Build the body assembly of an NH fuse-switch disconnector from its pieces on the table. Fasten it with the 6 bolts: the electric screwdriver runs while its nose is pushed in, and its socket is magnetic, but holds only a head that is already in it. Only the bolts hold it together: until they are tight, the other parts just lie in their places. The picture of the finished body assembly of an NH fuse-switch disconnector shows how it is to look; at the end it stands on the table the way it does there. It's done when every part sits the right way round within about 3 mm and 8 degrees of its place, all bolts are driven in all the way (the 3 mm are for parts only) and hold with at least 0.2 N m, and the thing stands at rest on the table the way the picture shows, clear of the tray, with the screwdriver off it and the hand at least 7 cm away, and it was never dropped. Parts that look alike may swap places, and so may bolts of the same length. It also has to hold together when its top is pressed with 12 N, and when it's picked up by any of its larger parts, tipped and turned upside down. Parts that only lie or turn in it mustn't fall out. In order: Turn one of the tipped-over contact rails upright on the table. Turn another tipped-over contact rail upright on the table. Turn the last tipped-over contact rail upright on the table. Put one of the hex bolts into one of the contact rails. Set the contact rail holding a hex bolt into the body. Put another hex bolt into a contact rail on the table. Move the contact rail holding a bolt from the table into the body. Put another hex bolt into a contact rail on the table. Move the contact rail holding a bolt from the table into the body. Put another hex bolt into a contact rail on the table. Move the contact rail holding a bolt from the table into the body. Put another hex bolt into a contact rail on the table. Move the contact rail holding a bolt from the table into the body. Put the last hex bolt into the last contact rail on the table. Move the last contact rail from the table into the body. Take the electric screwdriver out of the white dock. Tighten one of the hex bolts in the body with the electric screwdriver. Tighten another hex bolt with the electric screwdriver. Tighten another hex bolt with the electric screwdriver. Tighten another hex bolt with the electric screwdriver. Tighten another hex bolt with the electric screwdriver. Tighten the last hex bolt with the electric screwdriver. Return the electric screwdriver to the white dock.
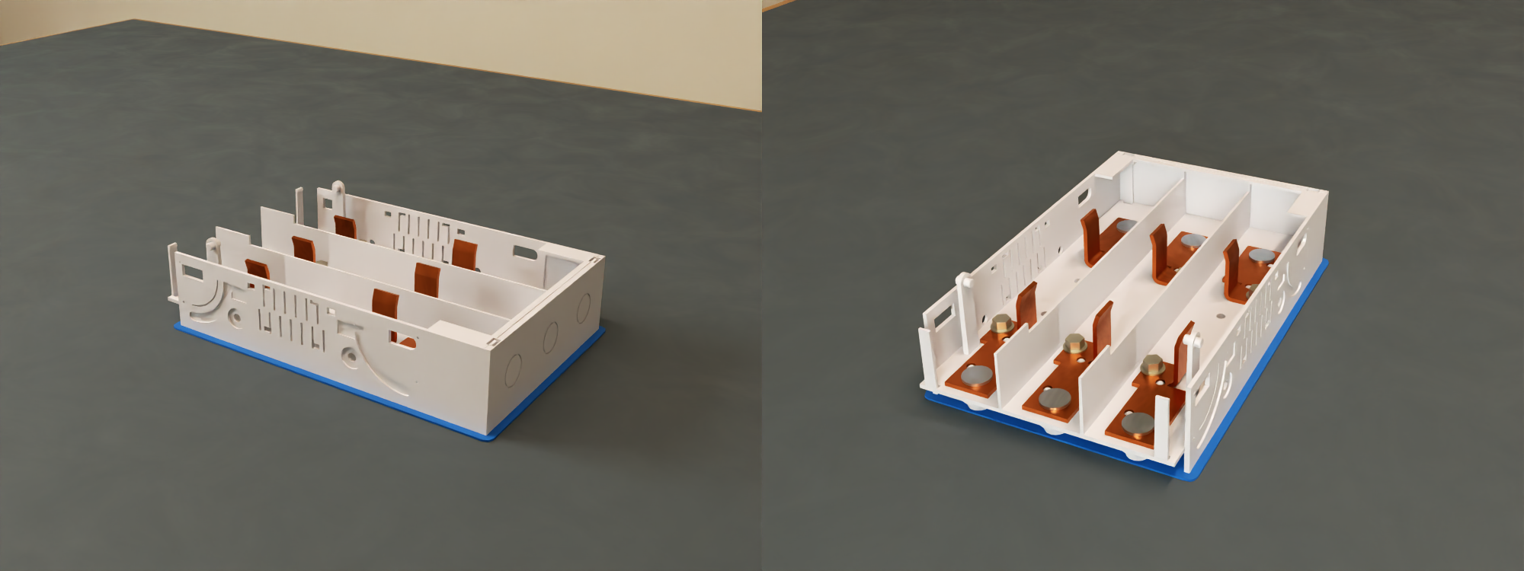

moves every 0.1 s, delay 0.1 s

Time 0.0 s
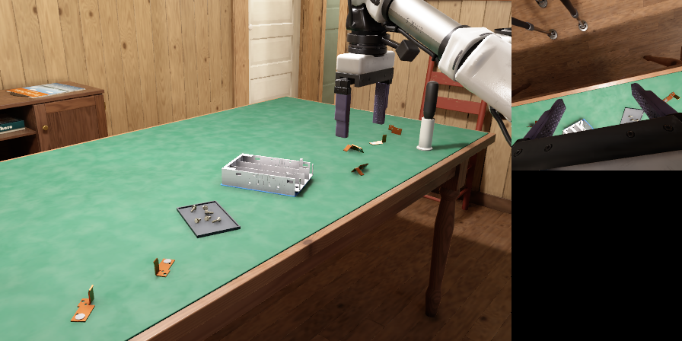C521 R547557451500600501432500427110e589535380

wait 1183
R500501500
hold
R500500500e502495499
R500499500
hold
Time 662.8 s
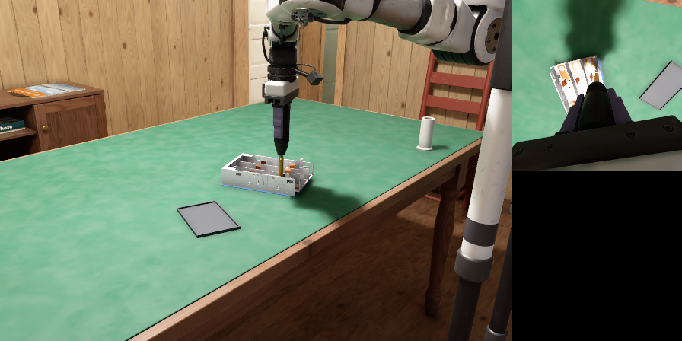C521 R516580522500600501463501407036e521497434

R501492500
R501490500
hold
hold
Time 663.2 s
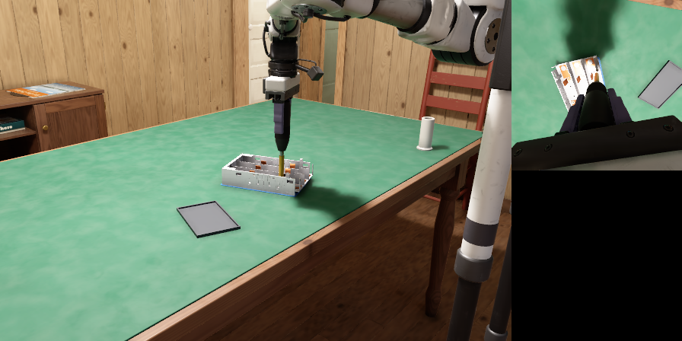C521 R516577522500600501463500407036e522496434

hold
hold
hold
hold
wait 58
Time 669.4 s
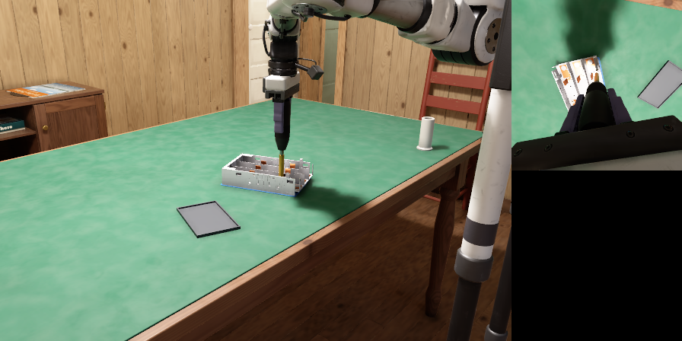C521 R516577522500600501463500407036e522495434

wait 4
R500495500
R500485500
R501478503
R505479511
R508485518
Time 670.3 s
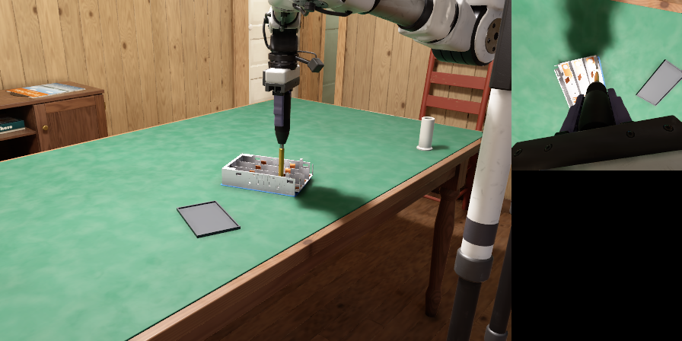C521 R516572522500600501463500407036e523493434

R510496522
R509506520
R504513512
R500514503
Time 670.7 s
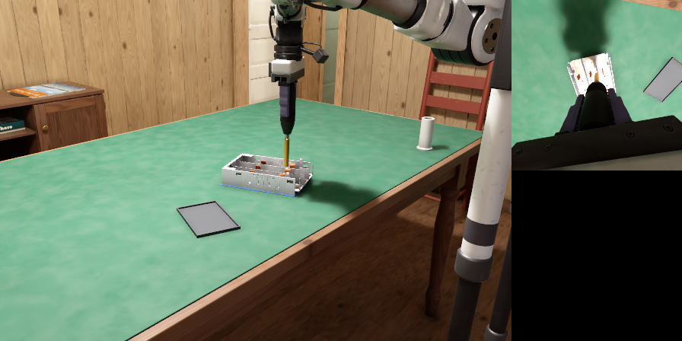C521 R520571531500600500463500407036e518493443

R499511499
R500506498
hold
hold
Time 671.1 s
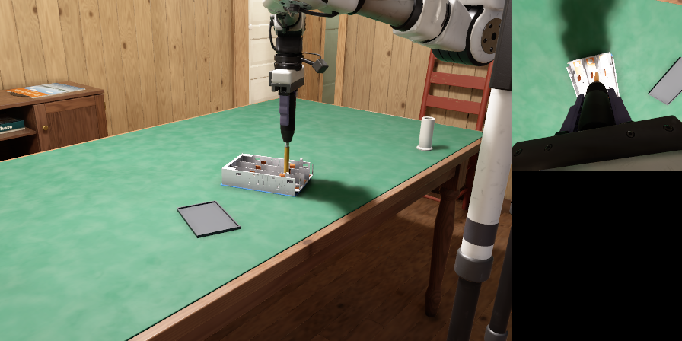C521 R520575531500600501463500407036e518494443

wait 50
R500500500
R500502500
R500505500
R501506500
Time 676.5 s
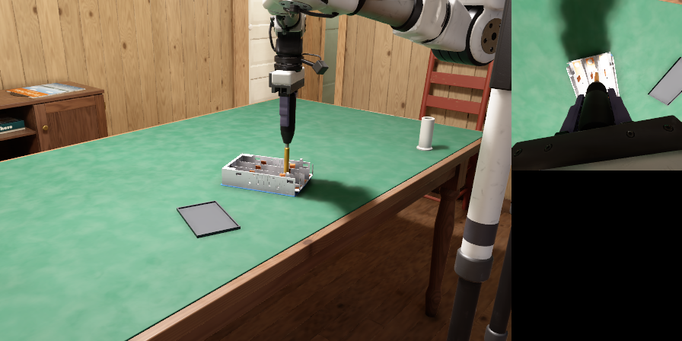C521 R520576531500600501463500407036e518495443

R501505500
R500506500
hold
R500504499
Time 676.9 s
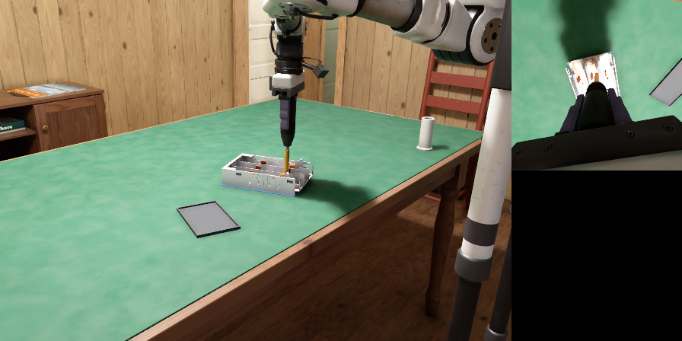C521 R520578531499600501463501407036e517496444

hold
R501503500
R500504500
R500505500
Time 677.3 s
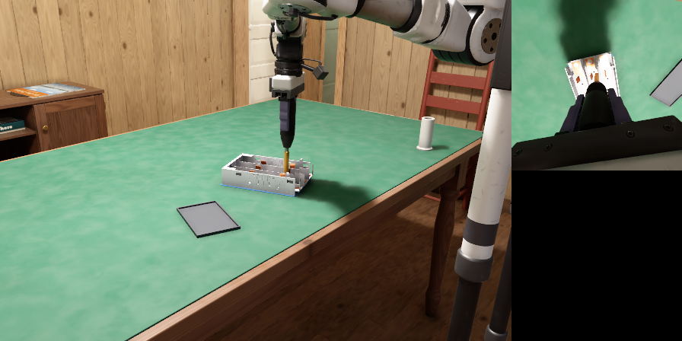C521 R520579531499600501463500407036e517496444

hold
R501504500
hold
R501505500
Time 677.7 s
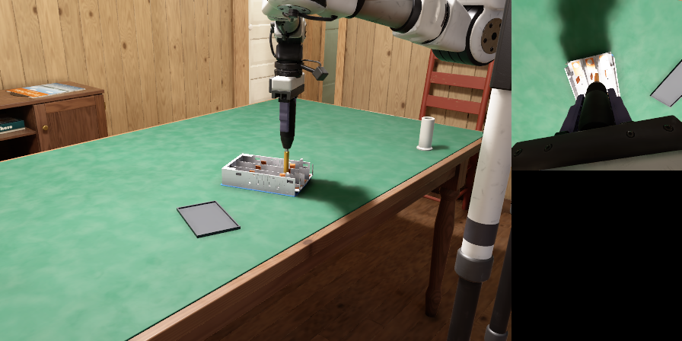C521 R520579531499600500463500407036e517496444

R500505499
R500505499
hold
R501505500
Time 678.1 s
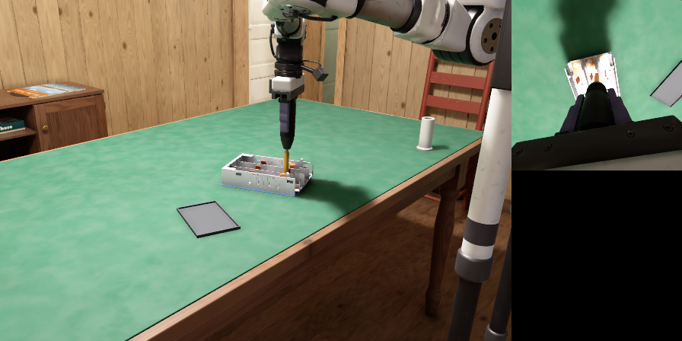C521 R520579531499600501463500407036e517496444

R501506500
hold
hold
hold
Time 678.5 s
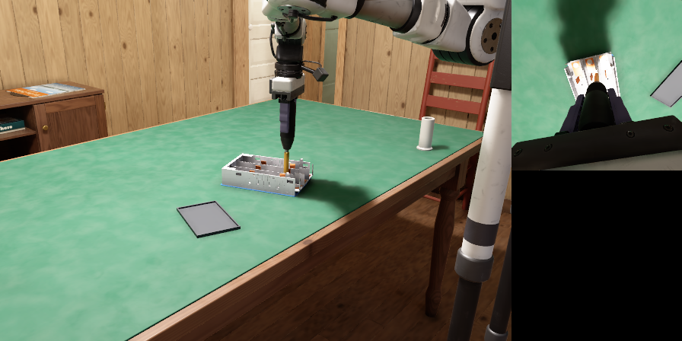C521 R520580531499600500463500407036e517497444

hold
hold
R500506500
hold
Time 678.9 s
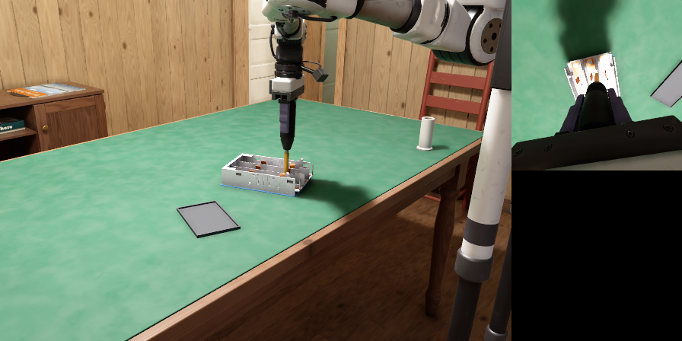C521 R520580531499600500463500407036e517497444

hold
hold
R501506499
hold
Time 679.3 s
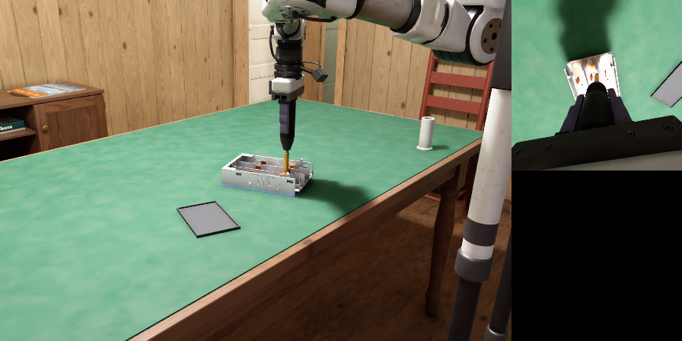C521 R520580531499600500463500407036e517497445

hold
hold
hold
hold
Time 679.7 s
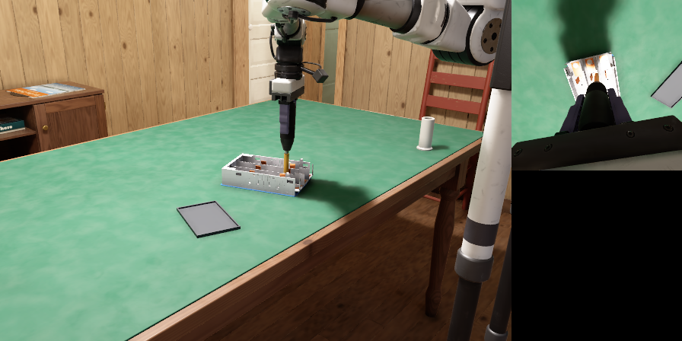C521 R520580531499600501463500407036e517497444

hold
hold
hold
hold
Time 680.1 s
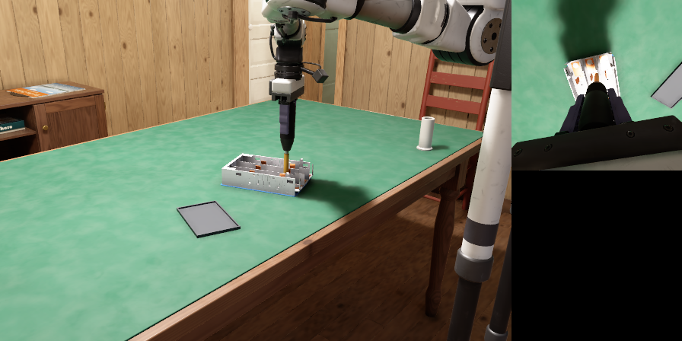C521 R520580531499600501463500407037e517497444

R500503500
R500500500
R500497500
R499495499
R499494499
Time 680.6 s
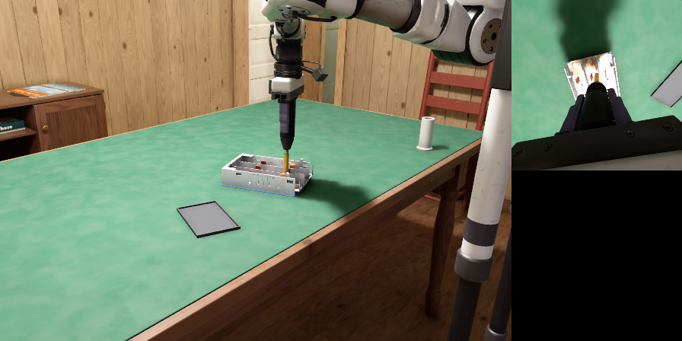C521 R520579531499600500463500407037e517496444

R500491500
R500492500
R500496500
hold
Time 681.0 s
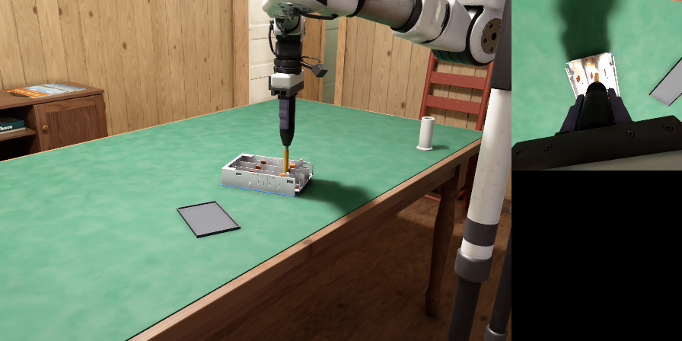C521 R519577531500600501463500407037e518495444

hold
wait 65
R500495500
R500487500
R502481503
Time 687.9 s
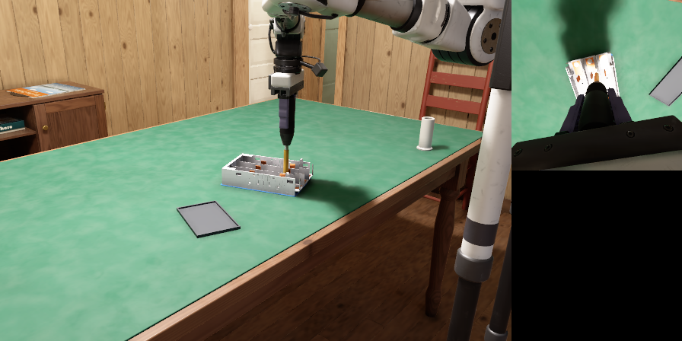C521 R519576531500600501463500407037e518495443

R505478509
R508483516
R510494523
R509503521
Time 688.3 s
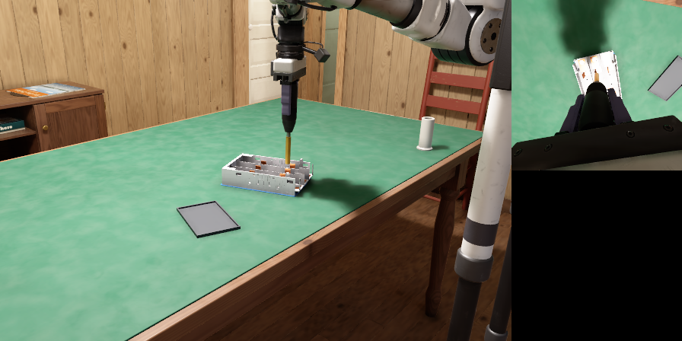C521 R521569535500600501463500407037e518491446

R505507512
R502505504e499500506
R501502501
hold
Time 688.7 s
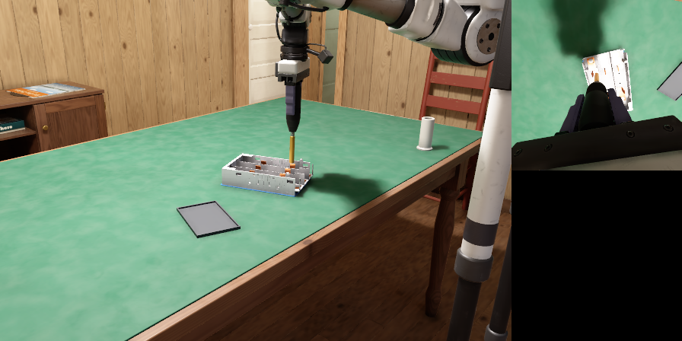C521 R524571541500600500463500407037e516492453

hold
hold
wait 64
R500501500
R500505500
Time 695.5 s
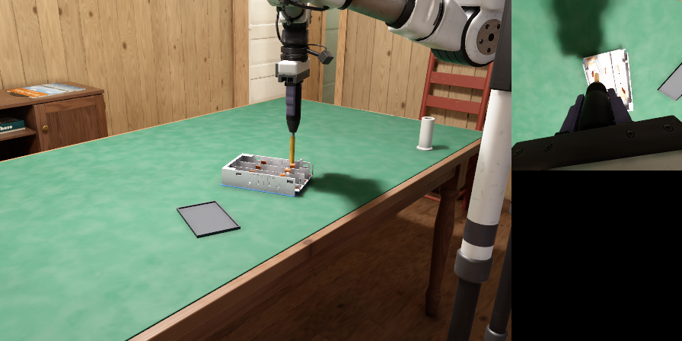C521 R524571541500600501463500407037e516492453

R499508500
R498508499
R498505498
hold
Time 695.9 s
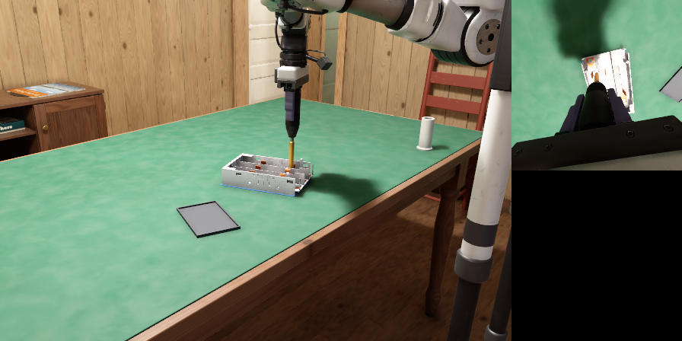C521 R523575541500600500463500407037e515494453

hold
R500499500
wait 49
R501500500
R501503500
R500505500
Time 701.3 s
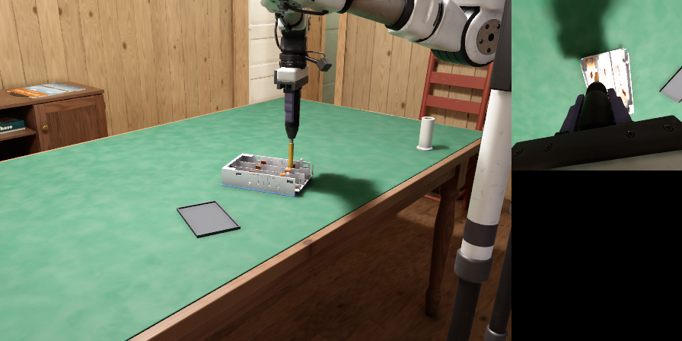C521 R523575540500600501463500407037e515494453

R500505500
R500505500
R500506500
R500505500
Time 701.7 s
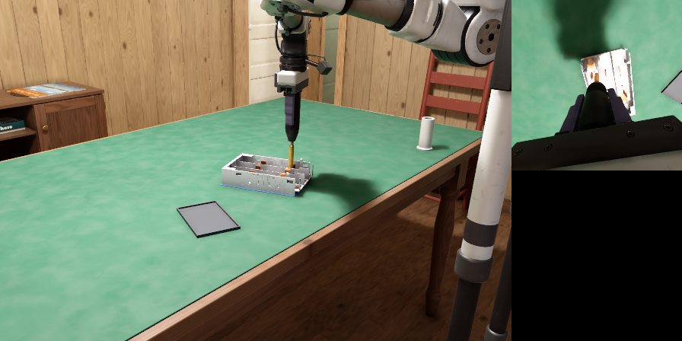C521 R523577540500600501463501407037e514495453

R500504499
R500504500
hold
R500504500
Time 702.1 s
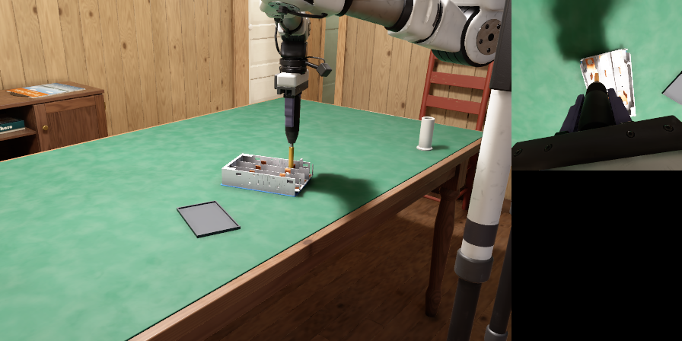C521 R523579540500600500463500407037e514496454

R500505500
hold
R500504500
R500505500
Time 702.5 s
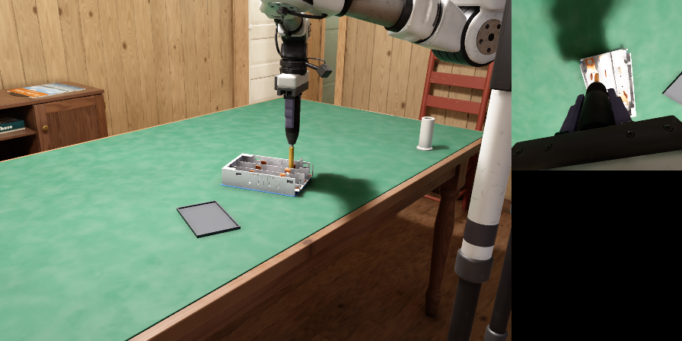C521 R523579540500600500463500407037e514496454

hold
R500505500
hold
R500505500
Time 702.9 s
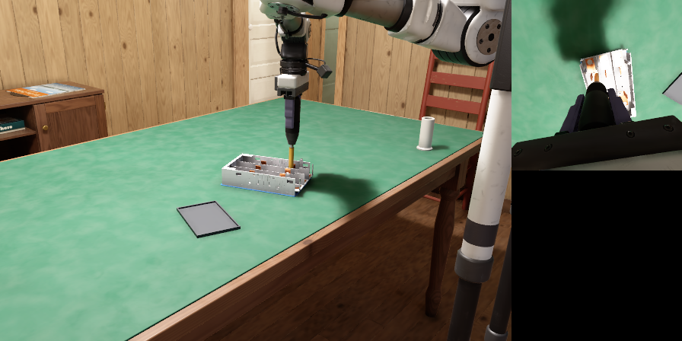C521 R523579541500600500463500407037e514496454

hold
R500506500
hold
hold
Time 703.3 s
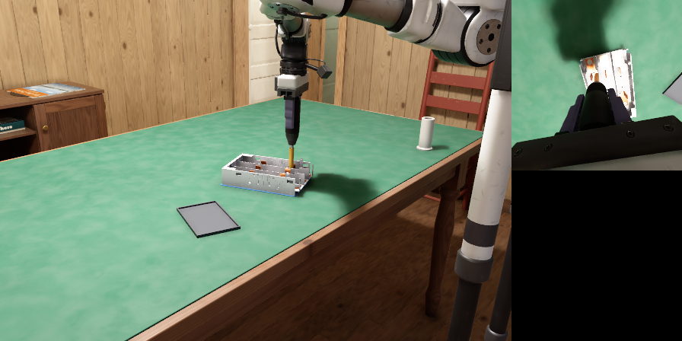C521 R523580541499600500463500407037e514496455

hold
hold
hold
R500505500
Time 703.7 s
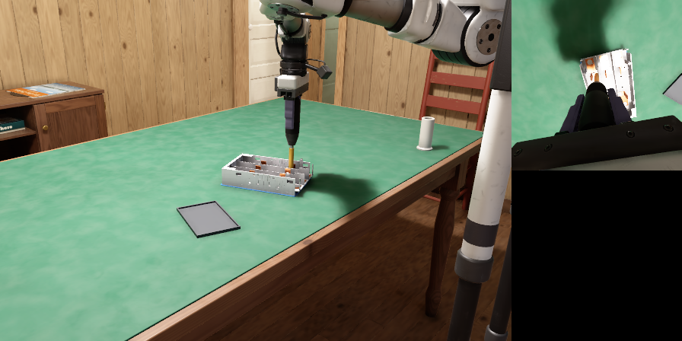C521 R523580541499600500463500407037e514496455

R500506500
hold
hold
hold
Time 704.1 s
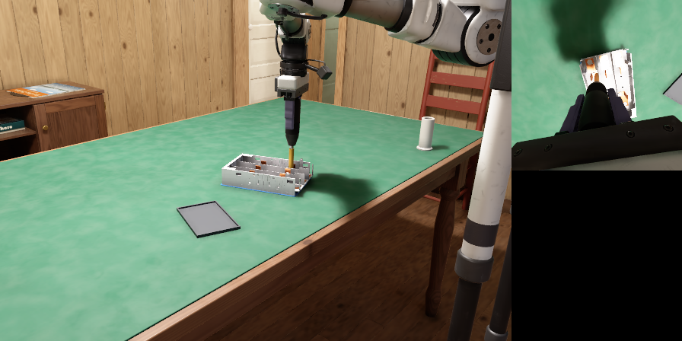C521 R523580541499600500463500407037e514496455

hold
hold
R500506500
hold
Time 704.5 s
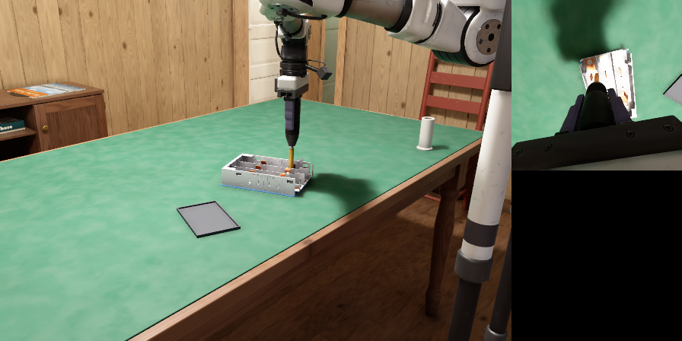C521 R523580541499600500463500407037e514496455

hold
hold
hold
hold
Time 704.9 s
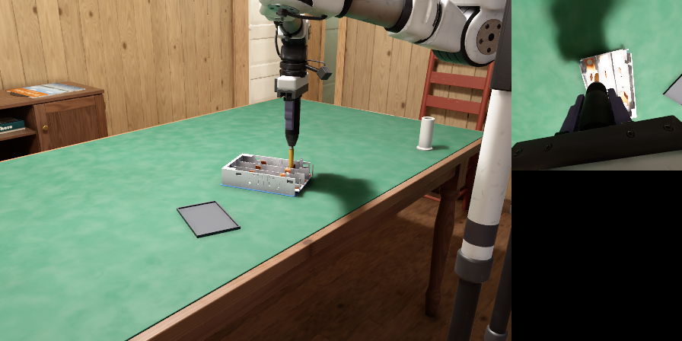C521 R523580541500600500463500407037e514496455

hold
R500504499
R499501499
R499498499
R499495499
R499494499
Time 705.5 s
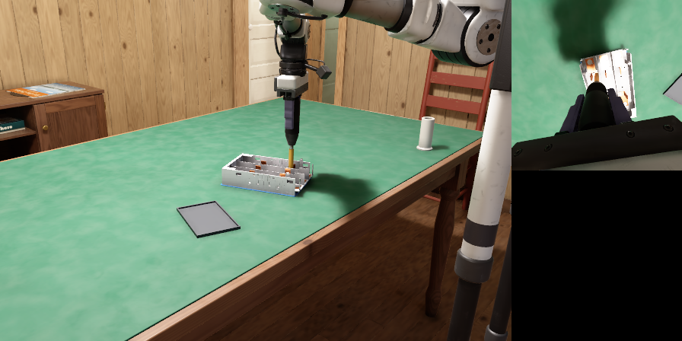C521 R523580540500600501463501407037e514496454

R499492500
R500492500
hold
hold
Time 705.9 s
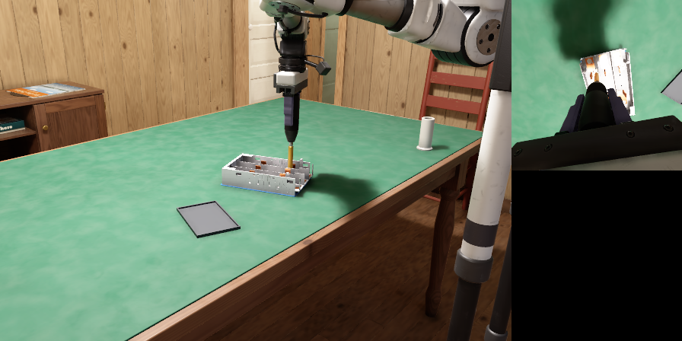C521 R523577540500600501463500407037e515495453

hold
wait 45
R500498500
R500494500
R500489500
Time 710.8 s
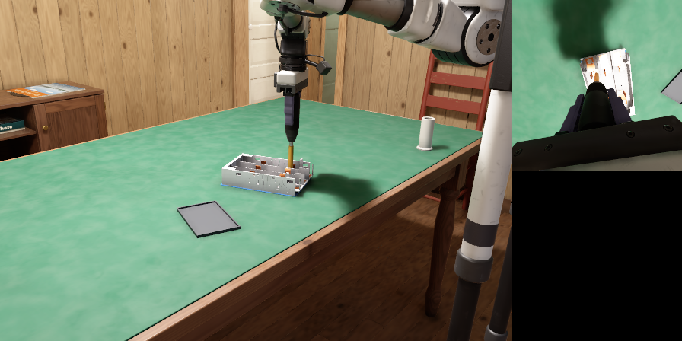C521 R523577540500600501463500407037e515495453

R501481500
R502474501
R509472506e502492503
R518475512e496504509
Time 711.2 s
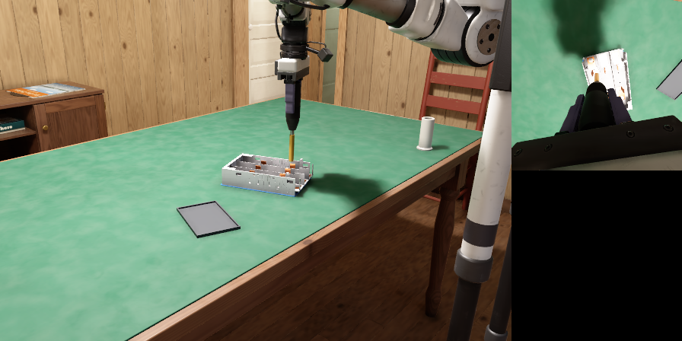C521 R524568541500600501463500407037e516491453

R528481519
R535488524
R541491527
R545493527
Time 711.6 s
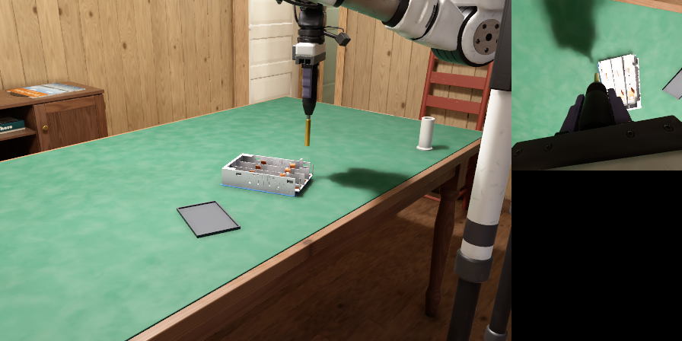C521 R537561550500600500463500407037e514490461

R545494527e496504543
R544495526e495514545
R543495527
R543494528
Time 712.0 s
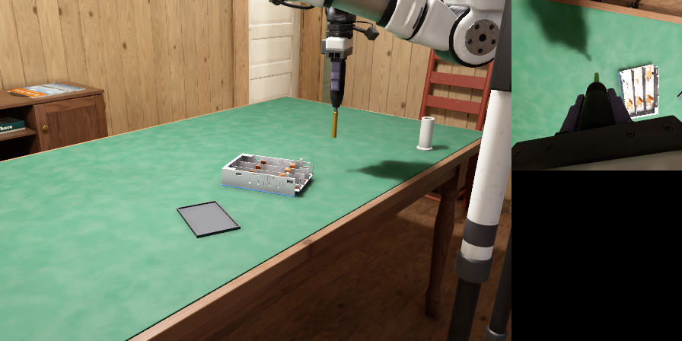C521 R556559561500600500463500407037e512492480

R544494529
R544495530
R543495529
R543493527
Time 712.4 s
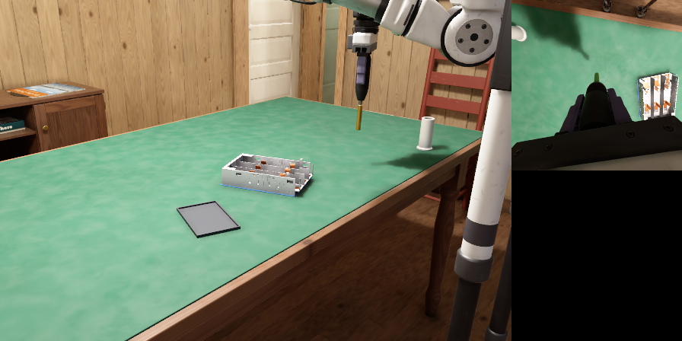C521 R575558574500600500463500407037e517490502

R542493527
R542494527501500499500
R543494528e523513543
R543493529
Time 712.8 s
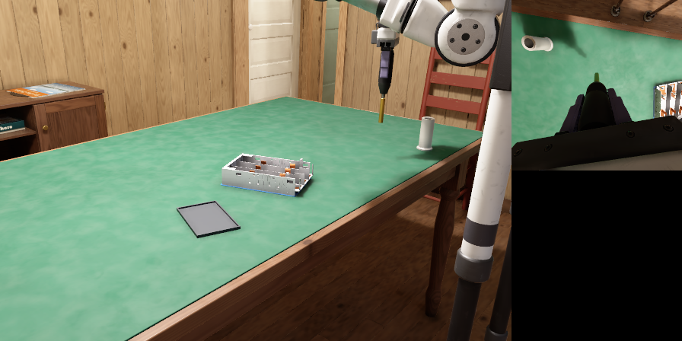C521 R596555587500600500463501407037e529490526

R543493529
R544493527
R544494526
R543496527
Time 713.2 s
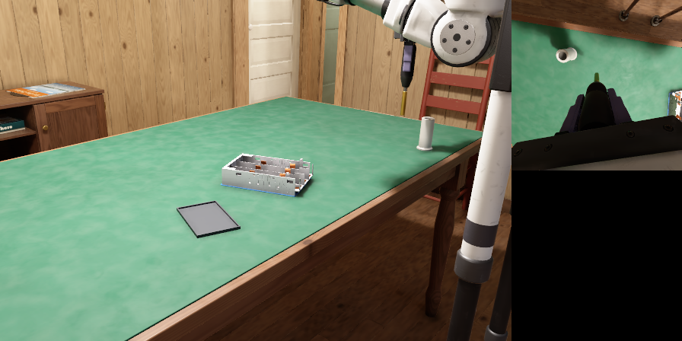C521 R612553598500600500463500407037e540491539

R540495526
R536494523
R526495518
R516497512
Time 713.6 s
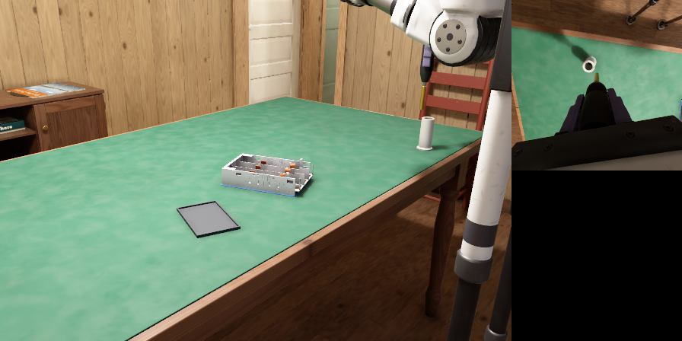C521 R629551608500600500463500407037e556492552

R507498506
R502498502
hold
hold
hold
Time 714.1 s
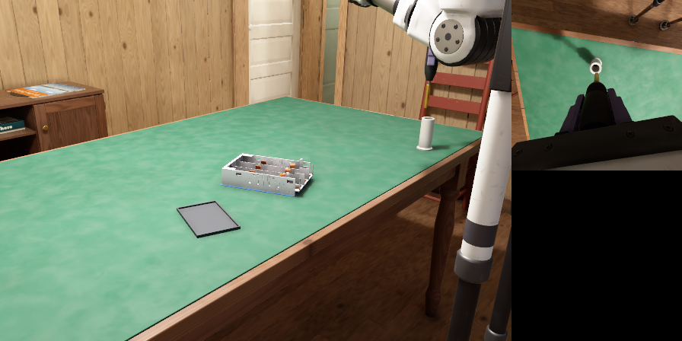C521 R632551611501600501463501407037e561492554

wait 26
R500500500
R502503499
R504508499
R506514499
R506522499
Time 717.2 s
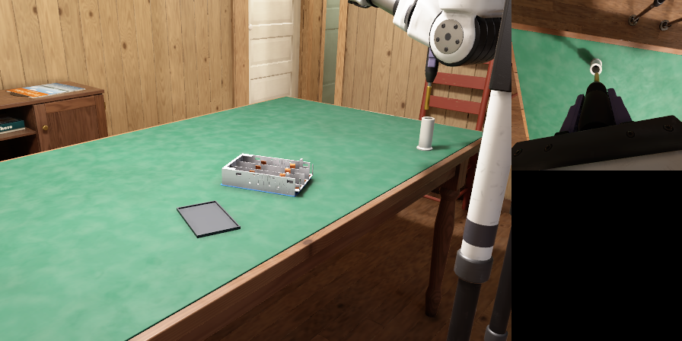C521 R633553611501600501463501407037e561493555

R505531499
R503537499
R501540499
R500535499
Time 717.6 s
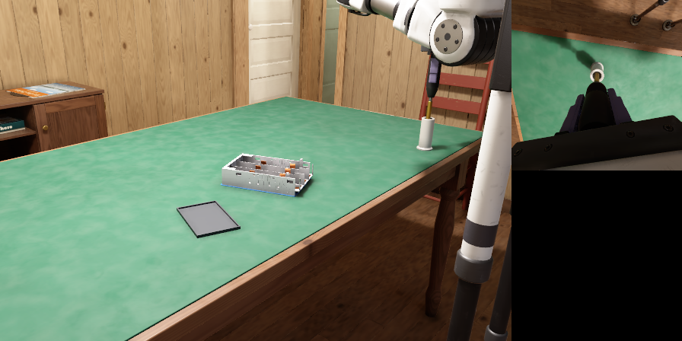C521 R635566610500600501463501407037e562499557

R500525499
R500514499
hold
hold
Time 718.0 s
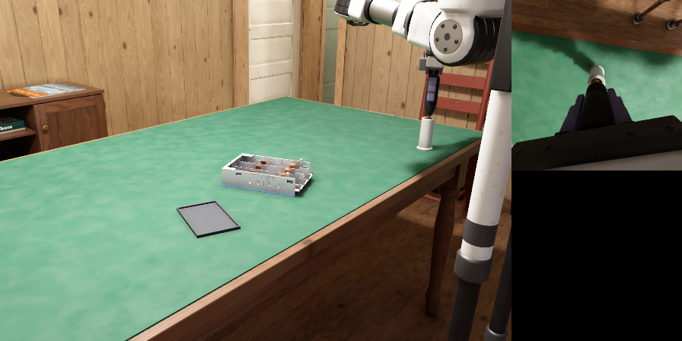C521 R635578610501600501463501407037e562505558

hold
R500499500
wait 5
R500499500
R500500500
R500502500
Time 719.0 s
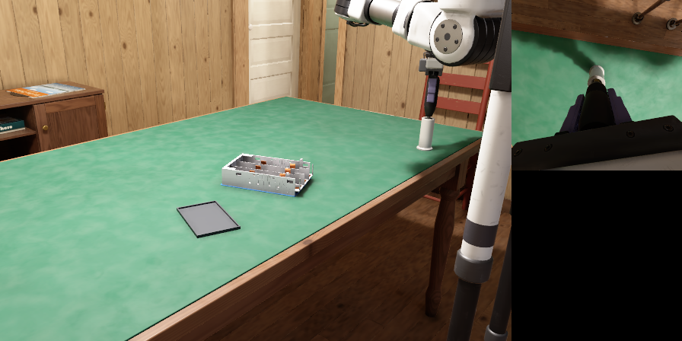C521 R635578610501600501463501407037e562505558

R500503500
R500503500
R500504500
R500504500
